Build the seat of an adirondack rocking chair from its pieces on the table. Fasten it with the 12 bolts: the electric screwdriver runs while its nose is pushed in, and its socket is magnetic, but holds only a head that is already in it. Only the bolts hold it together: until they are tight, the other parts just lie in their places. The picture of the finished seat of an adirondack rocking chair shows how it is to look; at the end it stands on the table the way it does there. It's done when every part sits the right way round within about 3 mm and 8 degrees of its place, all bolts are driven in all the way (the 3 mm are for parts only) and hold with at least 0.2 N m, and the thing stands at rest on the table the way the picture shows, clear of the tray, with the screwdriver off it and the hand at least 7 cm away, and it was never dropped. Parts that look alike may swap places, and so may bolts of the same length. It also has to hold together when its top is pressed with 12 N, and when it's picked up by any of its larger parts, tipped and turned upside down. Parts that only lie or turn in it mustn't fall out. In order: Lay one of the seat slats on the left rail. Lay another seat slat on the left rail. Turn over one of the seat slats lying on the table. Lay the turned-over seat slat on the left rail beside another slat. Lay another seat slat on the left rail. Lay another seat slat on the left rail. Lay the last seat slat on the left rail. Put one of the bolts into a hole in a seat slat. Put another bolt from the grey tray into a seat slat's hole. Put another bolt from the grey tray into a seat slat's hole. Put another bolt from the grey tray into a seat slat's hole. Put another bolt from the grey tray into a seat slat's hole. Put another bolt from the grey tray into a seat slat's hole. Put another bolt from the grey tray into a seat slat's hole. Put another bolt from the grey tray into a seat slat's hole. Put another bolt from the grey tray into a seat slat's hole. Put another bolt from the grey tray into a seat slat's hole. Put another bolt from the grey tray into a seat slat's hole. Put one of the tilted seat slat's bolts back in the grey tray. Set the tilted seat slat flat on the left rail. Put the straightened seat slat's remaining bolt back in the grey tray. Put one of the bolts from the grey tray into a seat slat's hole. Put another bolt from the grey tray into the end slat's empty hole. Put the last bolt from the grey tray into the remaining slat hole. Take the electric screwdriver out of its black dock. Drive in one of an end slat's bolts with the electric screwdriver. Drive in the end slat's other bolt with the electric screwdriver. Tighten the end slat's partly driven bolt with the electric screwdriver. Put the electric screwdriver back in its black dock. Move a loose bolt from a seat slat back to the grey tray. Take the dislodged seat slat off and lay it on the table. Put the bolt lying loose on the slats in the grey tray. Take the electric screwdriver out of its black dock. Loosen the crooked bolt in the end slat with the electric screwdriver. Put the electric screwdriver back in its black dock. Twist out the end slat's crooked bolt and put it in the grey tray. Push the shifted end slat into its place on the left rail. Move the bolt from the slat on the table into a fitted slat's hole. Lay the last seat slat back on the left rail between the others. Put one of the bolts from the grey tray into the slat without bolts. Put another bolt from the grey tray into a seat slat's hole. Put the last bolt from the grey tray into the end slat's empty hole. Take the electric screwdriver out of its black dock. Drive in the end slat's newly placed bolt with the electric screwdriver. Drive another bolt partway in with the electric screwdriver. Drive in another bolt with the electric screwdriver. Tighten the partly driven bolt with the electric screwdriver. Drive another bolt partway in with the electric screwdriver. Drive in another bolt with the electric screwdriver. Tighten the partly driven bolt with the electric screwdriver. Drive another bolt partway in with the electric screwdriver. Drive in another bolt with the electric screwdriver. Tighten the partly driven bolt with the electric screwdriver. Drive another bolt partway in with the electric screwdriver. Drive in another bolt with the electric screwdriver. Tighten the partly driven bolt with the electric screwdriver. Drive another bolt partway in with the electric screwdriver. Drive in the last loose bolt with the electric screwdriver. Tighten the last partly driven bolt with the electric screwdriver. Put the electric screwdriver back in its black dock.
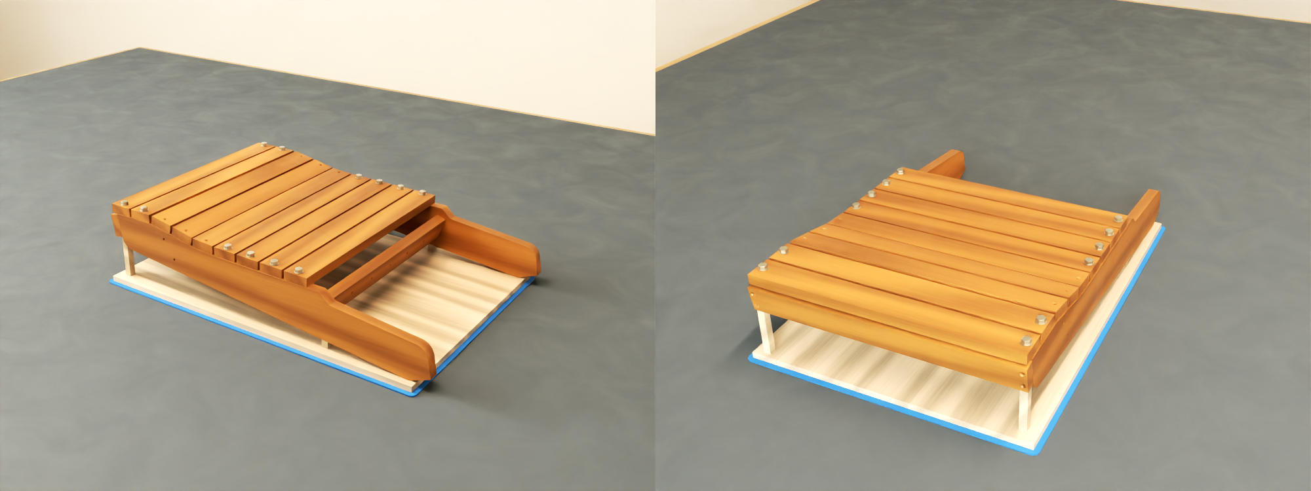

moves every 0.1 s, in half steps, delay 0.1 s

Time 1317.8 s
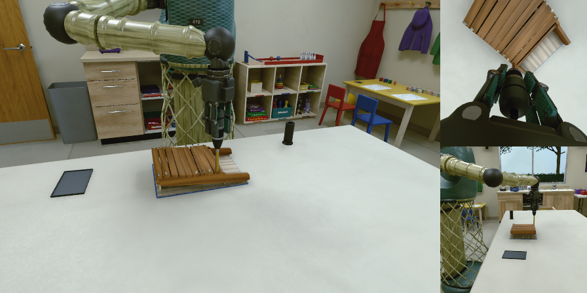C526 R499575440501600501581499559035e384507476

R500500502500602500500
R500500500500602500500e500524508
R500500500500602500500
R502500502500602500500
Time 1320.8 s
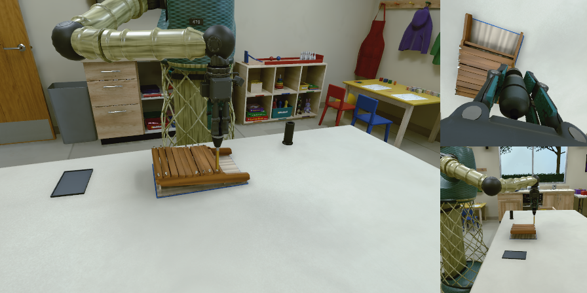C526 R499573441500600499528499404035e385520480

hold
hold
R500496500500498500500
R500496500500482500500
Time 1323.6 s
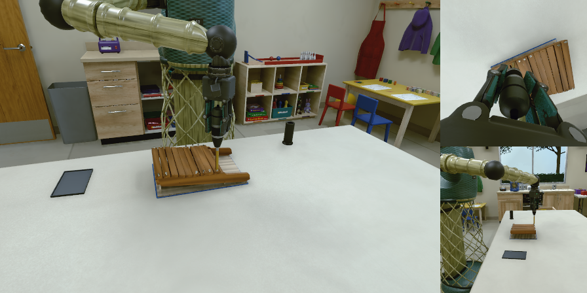C526 R499573440499600500405499531035e386497474

R500496500500396500500
R500496500500398500500e500488498
R500496500500410500500
R500498502500430500500
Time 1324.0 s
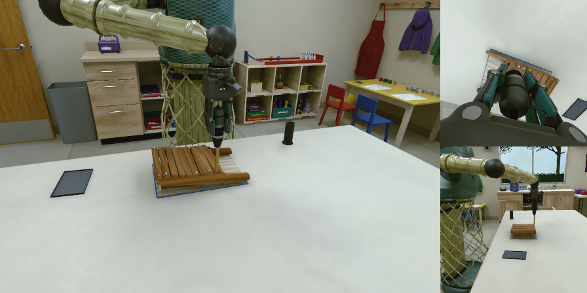C526 R499573440499600499406499465035e386494473

R502496502500456500500
R502498502
R500502502500496500500
R500502500
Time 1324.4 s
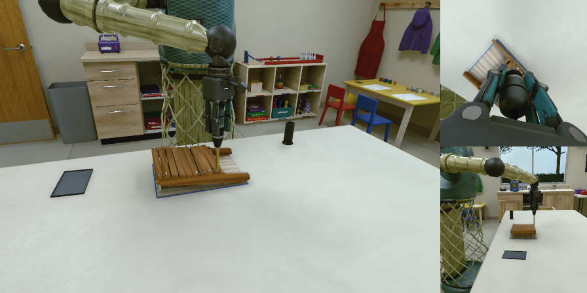C526 R499574441499600499431499428035e386493473

R500500500
R498498502
hold
R498498498
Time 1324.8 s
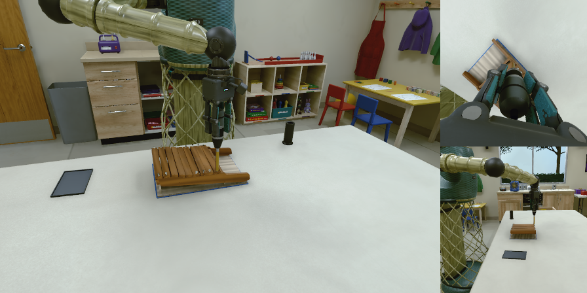C526 R499574441500600499431499428035e386493473

R500498496
R502498496
R504498500
hold
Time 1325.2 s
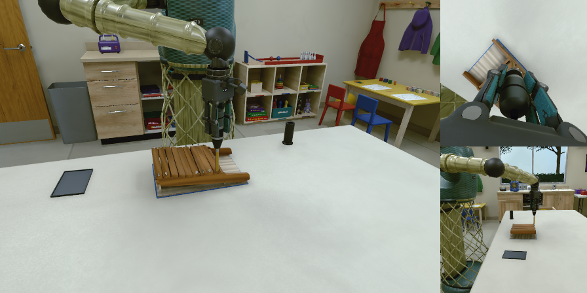C526 R499575440500600500431500428035e386493473

R504496502
R502496504
hold
R498496502
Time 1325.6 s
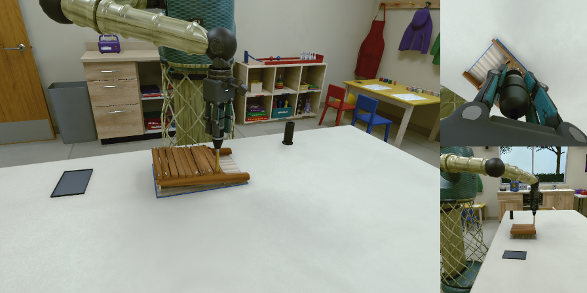C526 R499575441499600499431499428035e386493473

Re496508502
R498498500
R500498498
hold
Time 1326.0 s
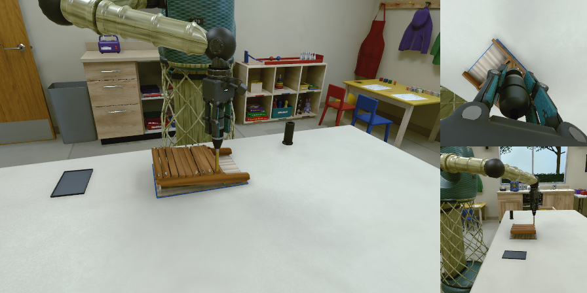C526 R499575441499600499431499428035e385494473

R502500500
hold
R500500500498514500500
R500500500498536500500
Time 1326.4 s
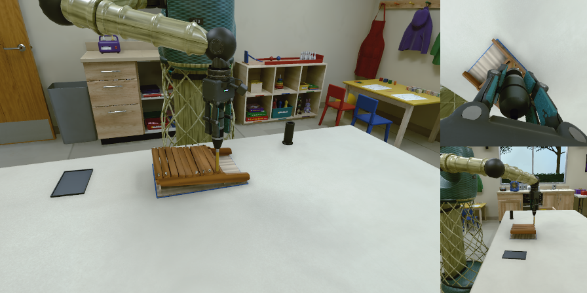C526 R499575440499600500431499428035e386494473

R500500500498562500500
R500500500498586500500e500514502
R500500500500600500500
R500500500500602500500
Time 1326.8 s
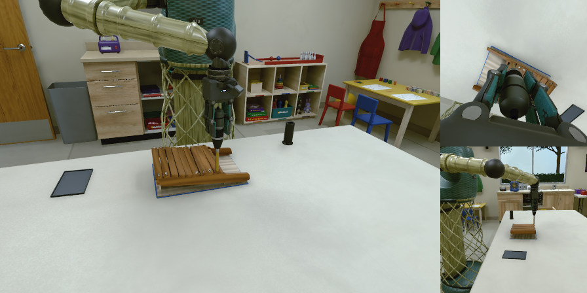C526 R499575441499600500407499463035e386495474

R502500500498600500500e500514502
R502500500498602502500
R500500500500604500500
R500500500498602500500e496518504
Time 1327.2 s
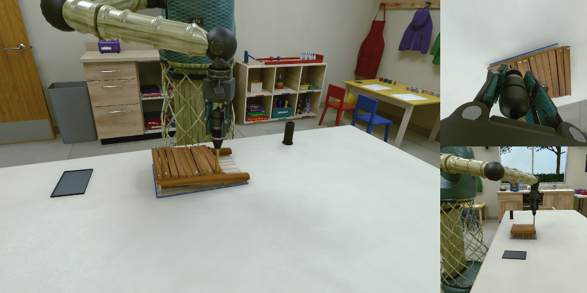C526 R499575440499600500404499529035e386498474

R500500502498602500500
R500500500500602500500
R500500500500602500500e496518504
R500500500500602500500
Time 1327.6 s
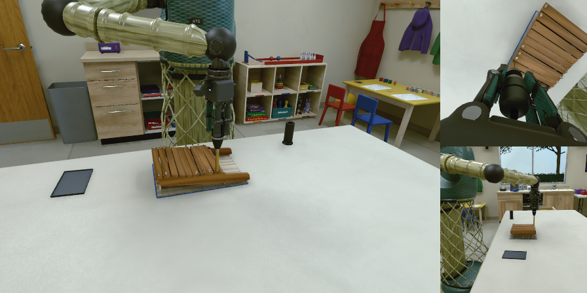C526 R499575440500600501461499592035e385501475

R500500500498604500500e496520504
R500500500500604500500
R500500502500602500500
R500500500500604500500e496522506
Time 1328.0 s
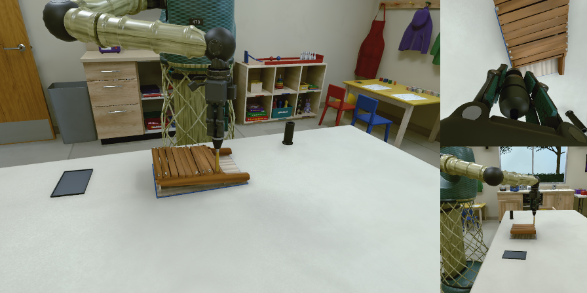C526 R499575440500600501536499593035e385506476

R500500500500602500500
R500500500500602500500e498524506
R500500500498602500500
R500500502498602500500
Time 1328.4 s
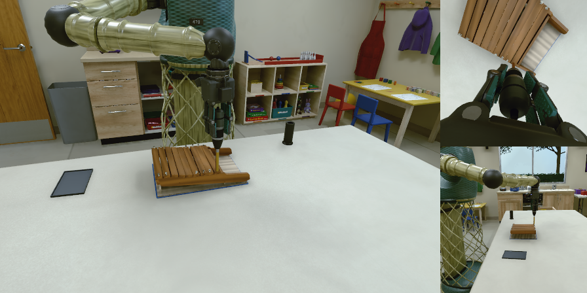C526 R499575440501600501591499542035e384510477

R500500500500604500500e500526508
R500500500500602500500
R502500500500604500500
R502500500498602500500e502526508
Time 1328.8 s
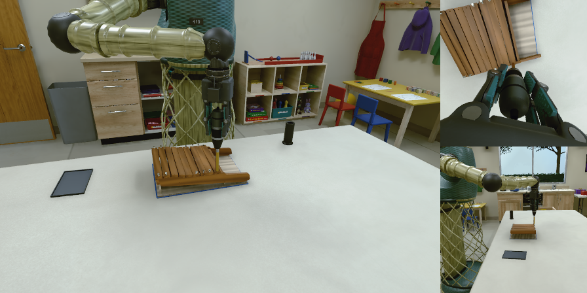C526 R499575440501600500594499467035e384515478

R502500502498602500500
R500500500498594500500
R500500500498574500500e500522508
R500500500500550500500
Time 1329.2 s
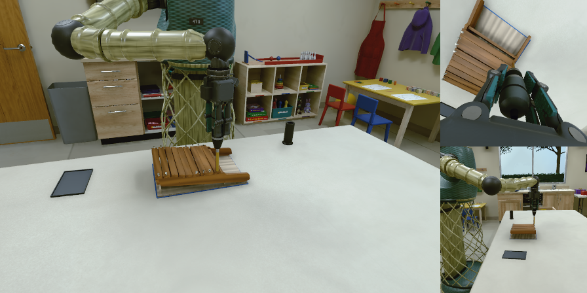C526 R499575441500600499547499412035e385520480

R500500500498522500500
hold
hold
hold
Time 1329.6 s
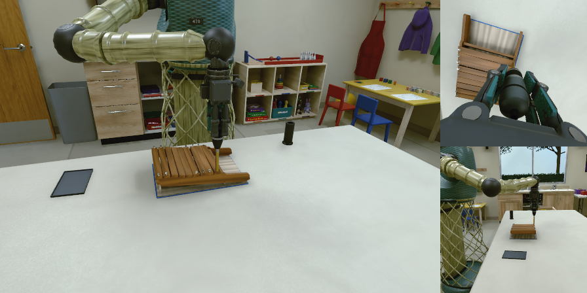C526 R499575441500600499526499403035e385522480

hold
hold
hold
hold
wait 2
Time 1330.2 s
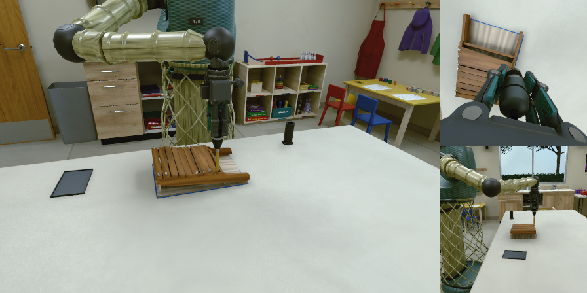C526 R499575441501600499526499403035e385522480

R500500500
hold
hold
hold
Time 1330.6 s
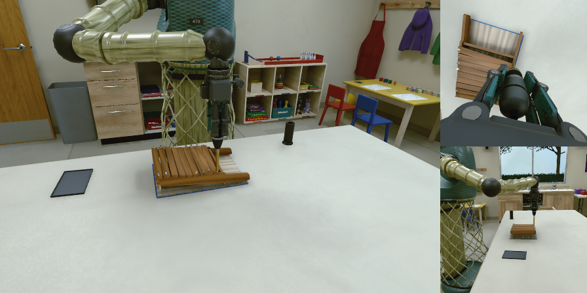C526 R499575441501600499526499403035e385522480

hold
hold
hold
hold
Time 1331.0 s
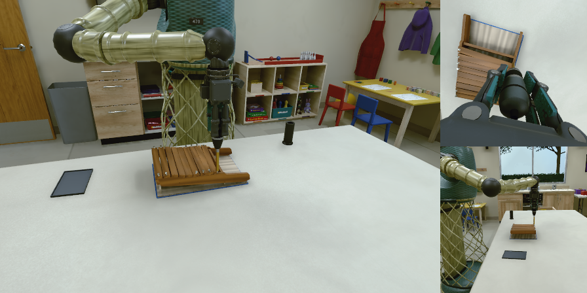C526 R499575441501600499526499403035e385522480

R500496500500498500500
R500494500500496500500
R500490500
R500486500
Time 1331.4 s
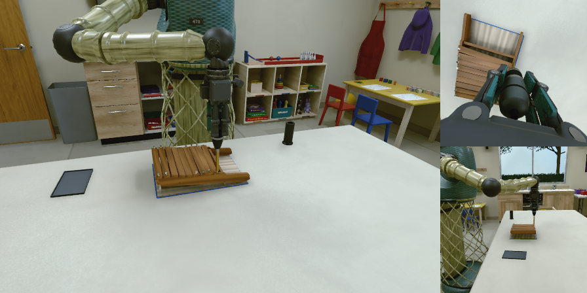C526 R499575440501600499528499404035e385522480

hold
R502494502
hold
hold
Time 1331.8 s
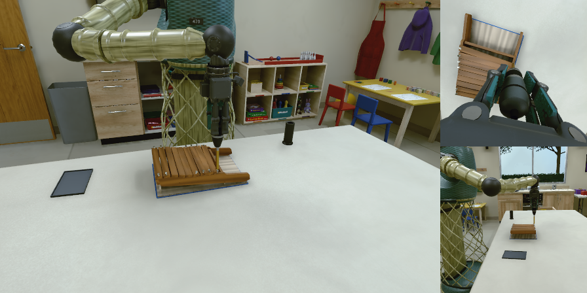C526 R499573440501600499528499404035e385521480

hold
R498492506500496500500
R495482516500488500500
R488478531500474500500
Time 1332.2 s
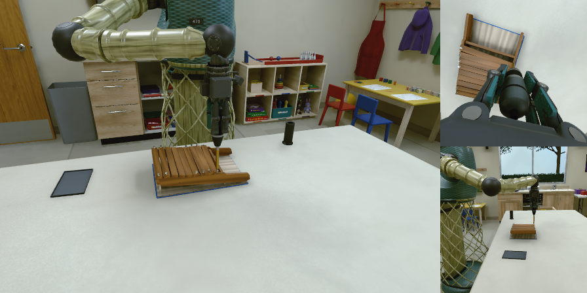C526 R499573441501600499530499405035e385521480

R483484545500454500500
R479492555500440500500e466492506
R480496559502436500500
R480498559502436502500
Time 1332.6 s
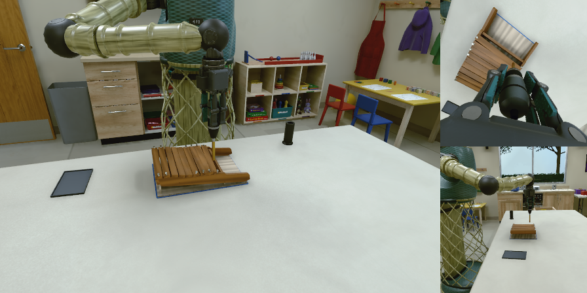C526 R496570450501600499557498418035e379518481

R480496557500436502500
R478496558500436500500e469492510
R478496558502436500500
R479498555502436500500
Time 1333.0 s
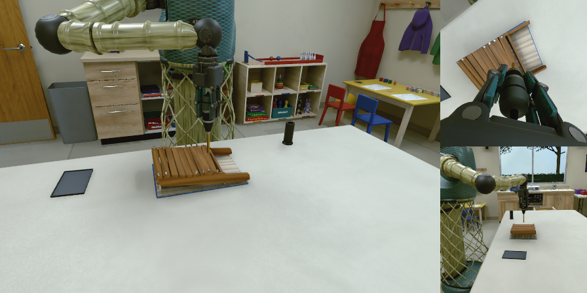C526 R490570464501600499591499459035e372516483

R480498557502434500500
R480498557502436500500e474492508
R478498558500436500500
R479502553500446500500
